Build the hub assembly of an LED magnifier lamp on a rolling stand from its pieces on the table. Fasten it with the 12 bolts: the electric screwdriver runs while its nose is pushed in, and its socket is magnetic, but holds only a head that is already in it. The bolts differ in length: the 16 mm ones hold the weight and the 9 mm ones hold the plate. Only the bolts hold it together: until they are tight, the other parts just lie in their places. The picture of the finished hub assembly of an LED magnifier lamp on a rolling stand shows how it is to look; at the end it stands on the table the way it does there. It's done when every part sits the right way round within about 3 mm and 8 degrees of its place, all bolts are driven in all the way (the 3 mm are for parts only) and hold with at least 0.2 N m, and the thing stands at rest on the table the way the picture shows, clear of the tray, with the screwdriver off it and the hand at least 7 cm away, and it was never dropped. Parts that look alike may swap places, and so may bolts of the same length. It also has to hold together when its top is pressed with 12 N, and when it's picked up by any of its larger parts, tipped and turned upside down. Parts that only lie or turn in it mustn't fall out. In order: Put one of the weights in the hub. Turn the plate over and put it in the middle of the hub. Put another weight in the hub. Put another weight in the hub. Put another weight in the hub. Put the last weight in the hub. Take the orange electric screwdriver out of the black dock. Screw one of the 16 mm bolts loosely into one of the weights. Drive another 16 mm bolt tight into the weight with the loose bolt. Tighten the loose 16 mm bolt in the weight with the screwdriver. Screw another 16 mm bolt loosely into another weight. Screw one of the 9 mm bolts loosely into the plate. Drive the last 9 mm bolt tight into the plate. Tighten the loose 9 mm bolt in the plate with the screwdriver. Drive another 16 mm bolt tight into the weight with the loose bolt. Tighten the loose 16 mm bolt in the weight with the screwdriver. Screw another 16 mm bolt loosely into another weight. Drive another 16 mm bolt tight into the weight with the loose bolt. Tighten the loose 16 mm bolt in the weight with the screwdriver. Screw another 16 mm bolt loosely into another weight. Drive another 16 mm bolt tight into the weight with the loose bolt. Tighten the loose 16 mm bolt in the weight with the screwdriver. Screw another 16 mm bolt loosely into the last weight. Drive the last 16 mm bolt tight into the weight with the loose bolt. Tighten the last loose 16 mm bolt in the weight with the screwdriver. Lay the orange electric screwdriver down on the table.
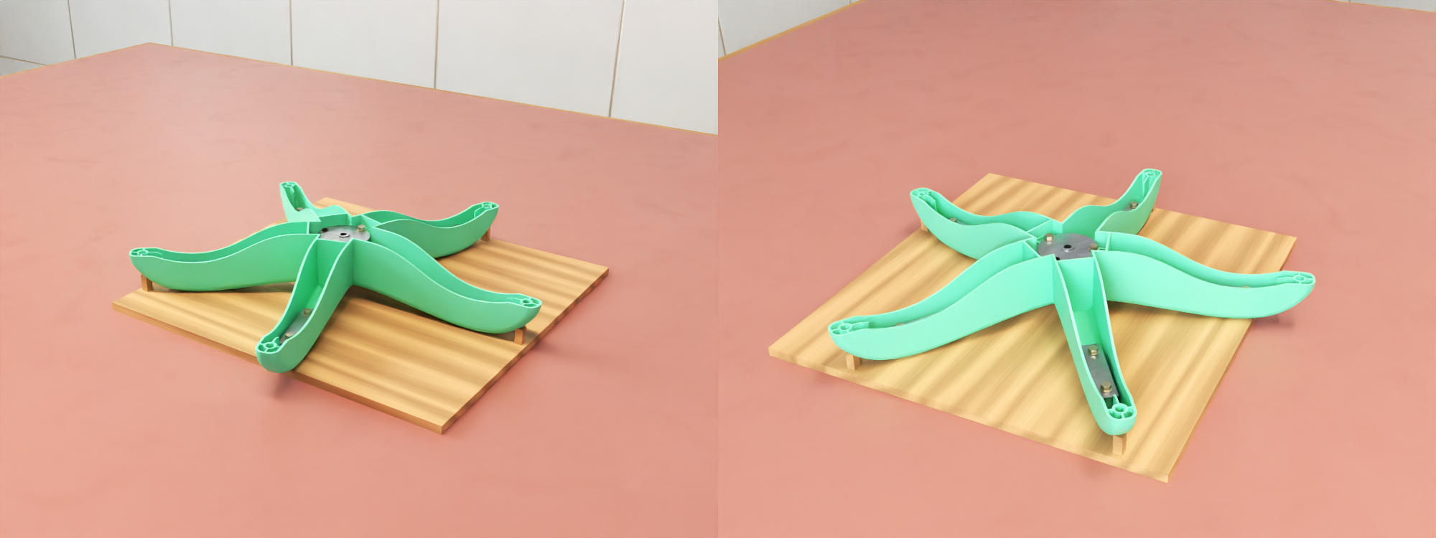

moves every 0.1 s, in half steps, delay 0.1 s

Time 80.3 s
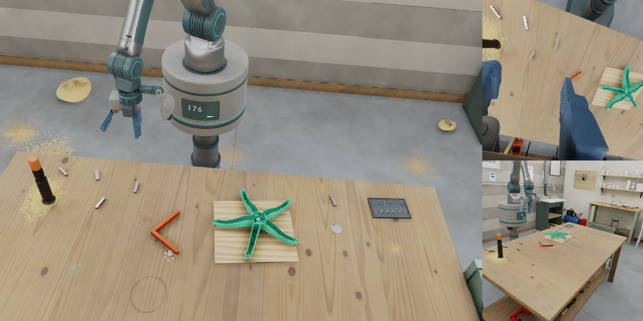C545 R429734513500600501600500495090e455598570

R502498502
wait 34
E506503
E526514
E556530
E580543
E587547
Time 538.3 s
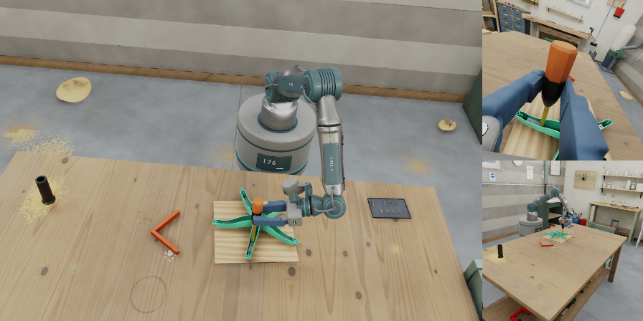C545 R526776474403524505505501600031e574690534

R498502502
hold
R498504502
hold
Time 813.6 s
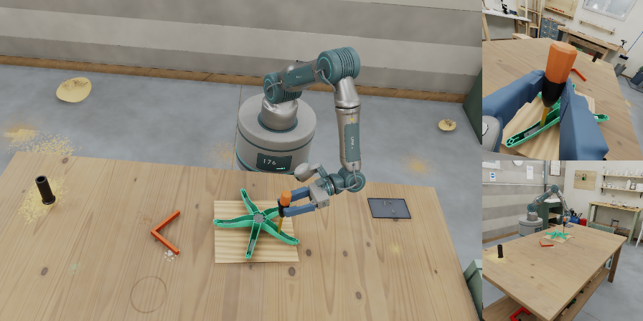C545 R547775482407524472471500596031e586680547

hold
R498502501
hold
hold
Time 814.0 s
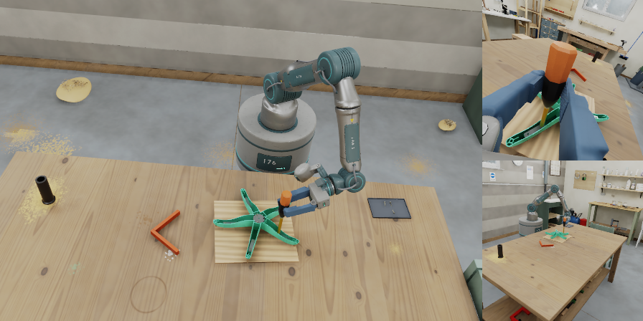C545 R548776482407523472471500596031e586680547

R499502502
hold
hold
R498502501
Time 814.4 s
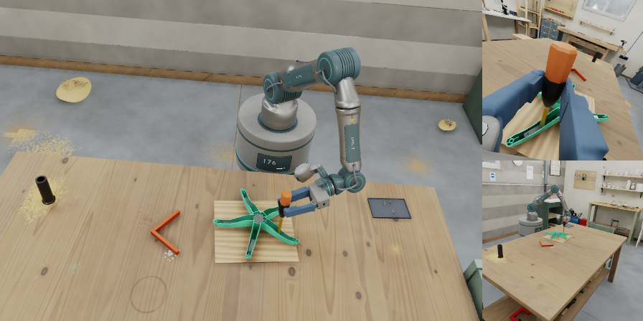C545 R548776483407523471471500596031e586680547

hold
hold
R498502501
hold
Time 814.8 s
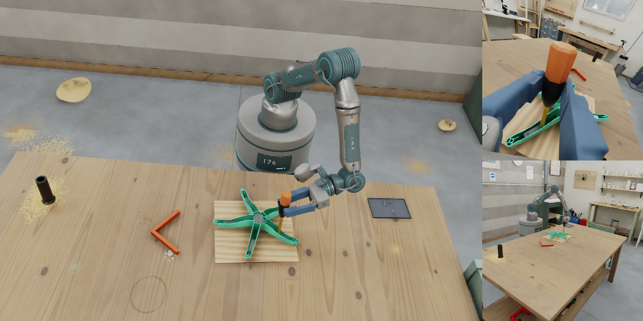C545 R548776483407523471471500596031e586680547

R498504501
hold
hold
hold
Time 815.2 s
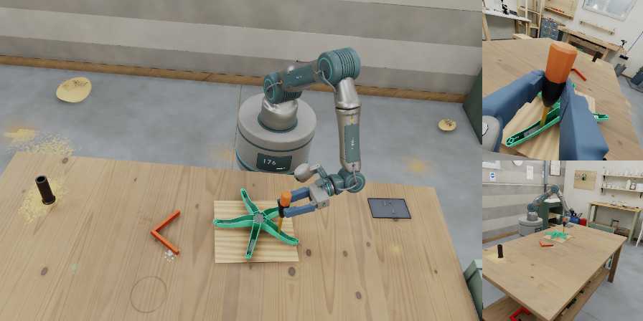C545 R547776483407523471471500596031e586680547

hold
R498502501
hold
hold
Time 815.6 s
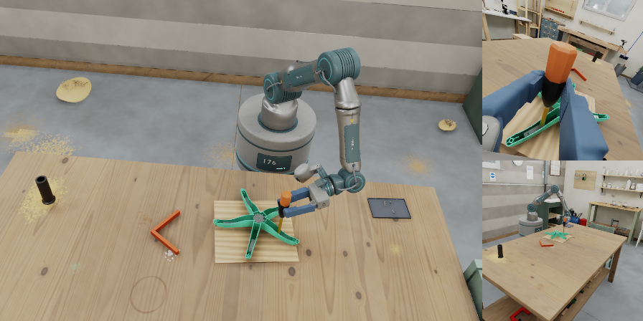C545 R547776483407523471471500596031e586680547

hold
hold
R499502502
hold
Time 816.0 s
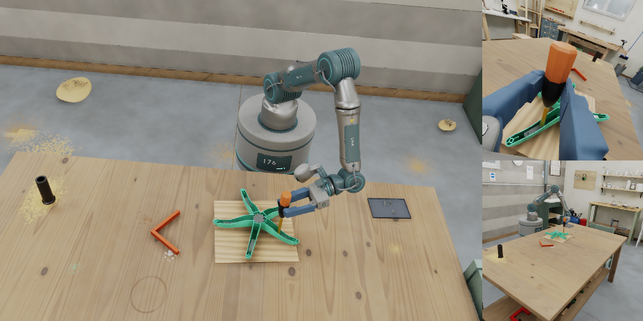C545 R547776482407523471471500596031e586680547

R497502503
R497502503
hold
hold
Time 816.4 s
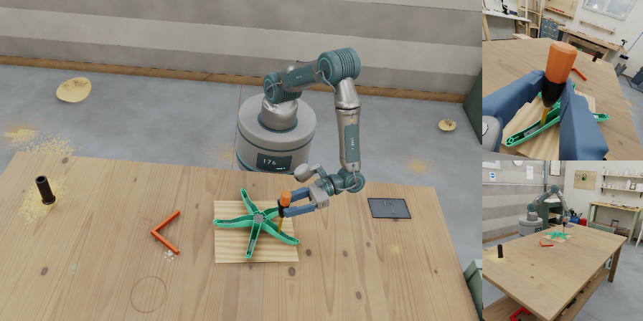C545 R547776483407523471471501596031e586680547

hold
hold
hold
hold
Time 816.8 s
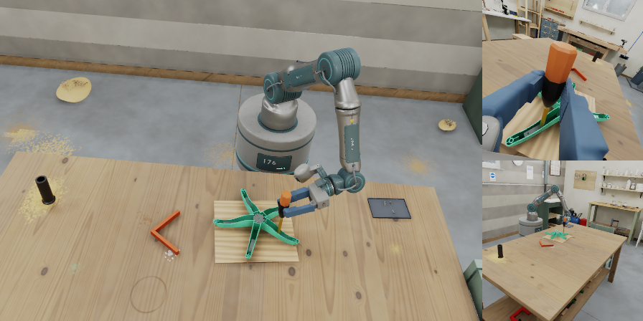C545 R547776483407523471471501596031e586680547

hold
hold
hold
hold
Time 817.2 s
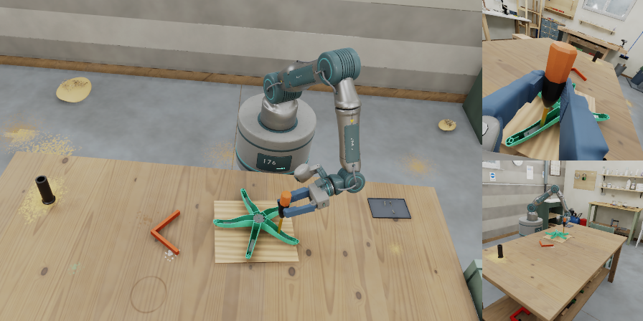C545 R547776483407523471471501596031e586681547

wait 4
R498498501
R502498499503500503500
R513498491509500511500
R523498486512500521500
R529498483517500525500
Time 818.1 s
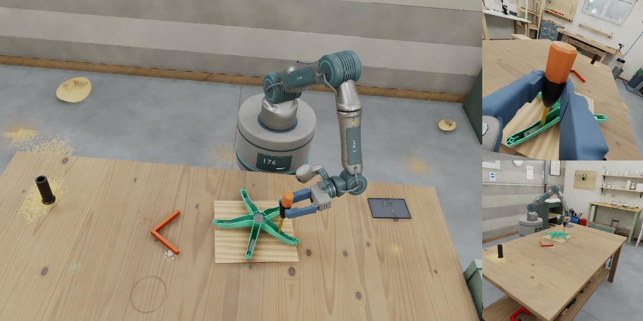C545 R549776481406519473471495596031e588682546

R529500482517500527500
R528502481516498525500
R525504483515498524500
R523504487512498520500
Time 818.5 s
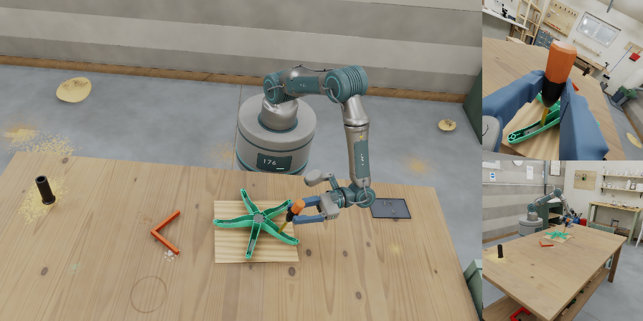C545 R555776478404507474474481595031e593692541

R515502493509498514500
R506498498
R500490500
R500484500500500500500
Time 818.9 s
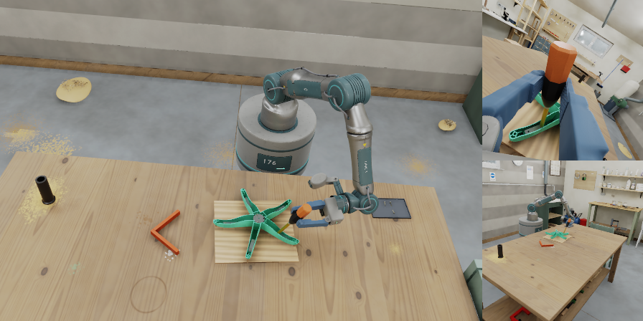C545 R559776475404498474475472593031e597698538

R503474500
R506470501
R503474500
hold
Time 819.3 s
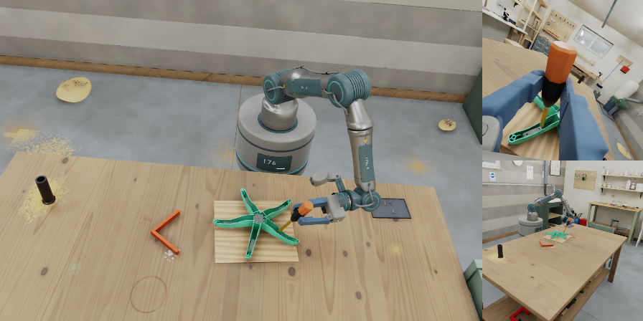C545 R560772475404498474475472593031e596695540

hold
hold
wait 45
R500494503
R509488506500498500500
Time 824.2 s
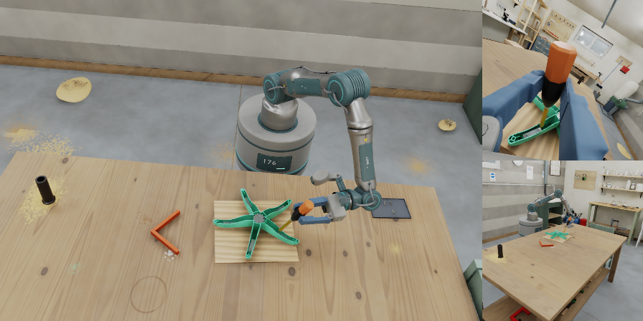C545 R560771475404498474475472593031e596694540

R521480509500494500500
R542484517500488497500
R558492521502484496500
R575496527502482496500
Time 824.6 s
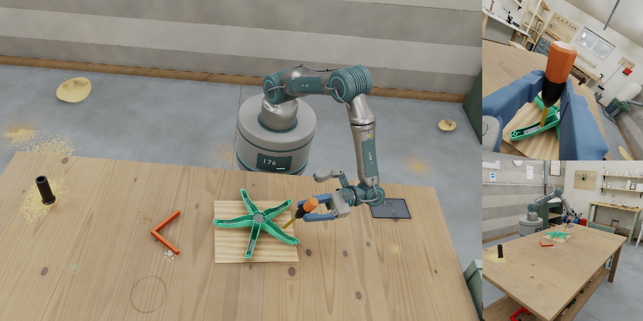C545 R563769476404498471473472592031e598692543

R586500529501478494500
R592500534500476496500
R591500537500476496500
R590500535501478493500
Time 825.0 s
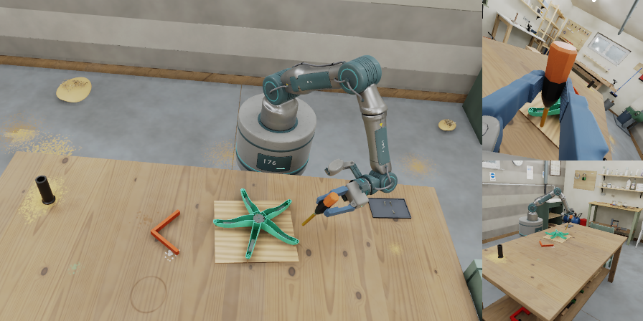C545 R582769482411502455456472585031e607689552

R590498531500478491500
R589496533498478490500
R589496536498478490500
R590496538500478489500
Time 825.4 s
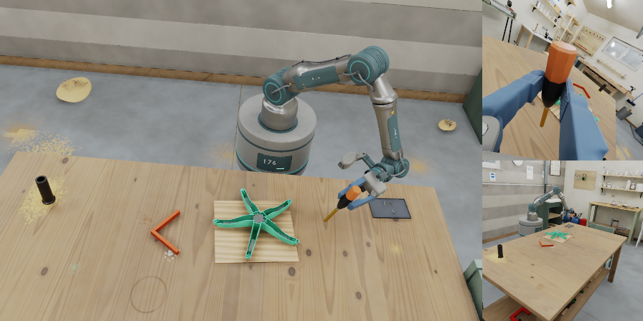C545 R601770489419507441442474577031e614686562

R591496538500478489500
R590498537497480488500
R587498537497480486500
R586500537499480486500
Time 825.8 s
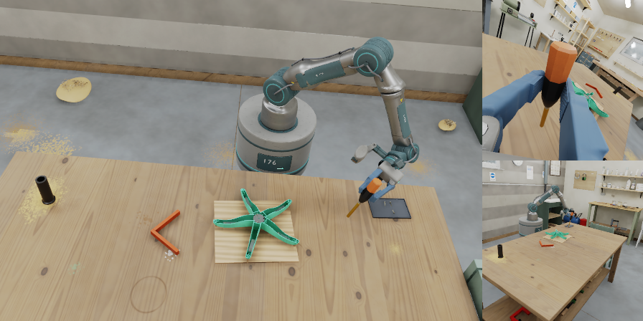C545 R618770495429511431430479568031e620684572

R587498538498482486500
R586500536498484484500
R583502532497484484500
R577502529500484485500
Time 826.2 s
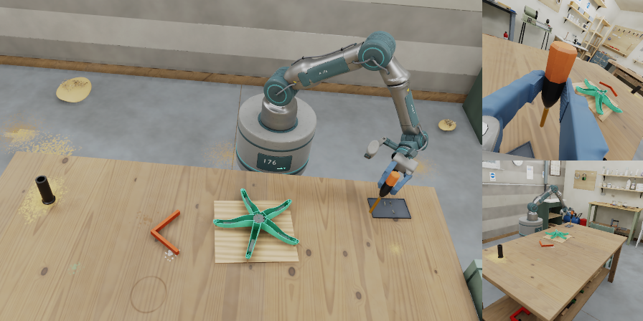C545 R639771504441518421419489558031e625684581

R569502525500486487500
R556502520499490489500
R544504516497492490500
R529512512498494492500
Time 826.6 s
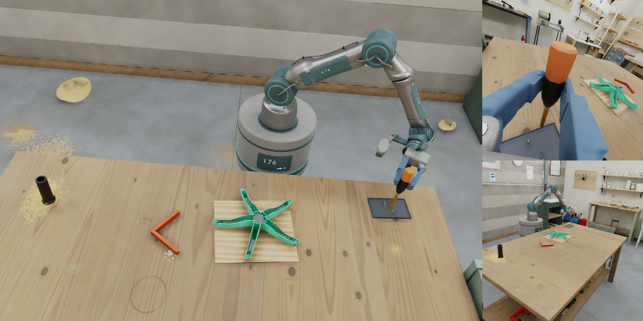C545 R653772508450522416414496550031e628685586

R519518510500496496500
R507514505
R502504504
hold
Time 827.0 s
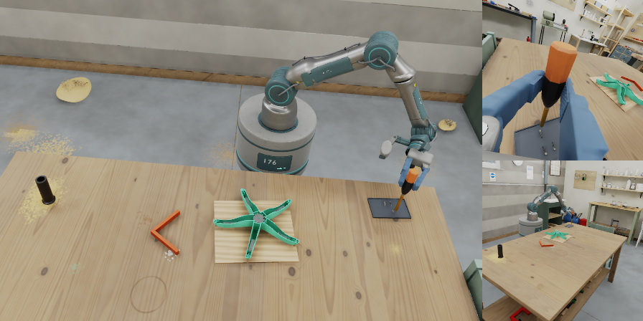C545 R659775511454524414412500547031e631687588

hold
R498496501
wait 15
R497498504
R500512509
R502522512
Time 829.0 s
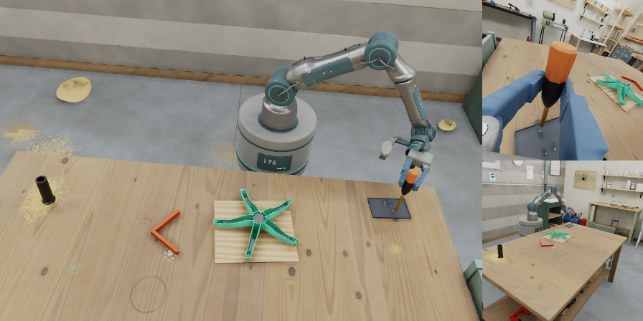C545 R659776511454524414412500547031e631687588

R500522509
R497512504
R498504501
R499500503
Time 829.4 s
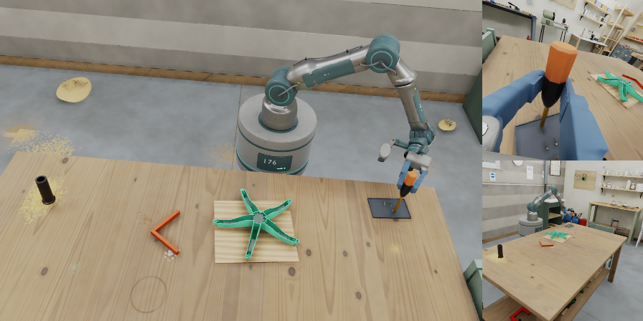C545 R659780512454524414412500547031e633690588

R505500509
R507498517
R509498520
R507498521
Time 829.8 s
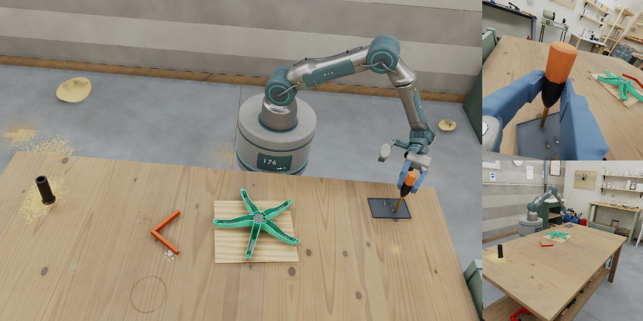C545 R660781513454523414412500547031e634691588

R506496520
R509496520
R509496520
R508496520
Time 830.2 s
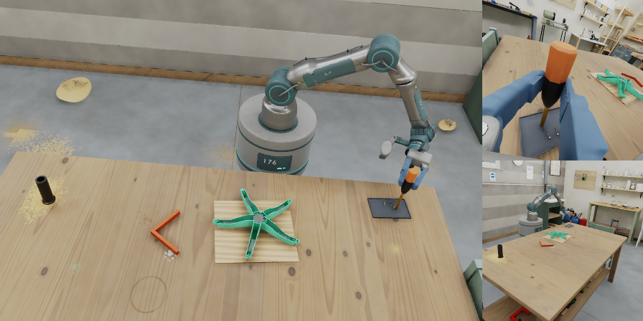C545 R662781516454524414412500547031e635691591

R506496520
R506496520
R506498520
R508498519
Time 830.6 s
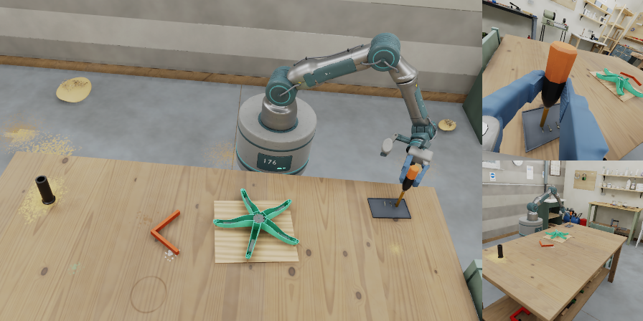C545 R664781521454524414412500547031e636691593

hold
hold
R498494501
R498490501
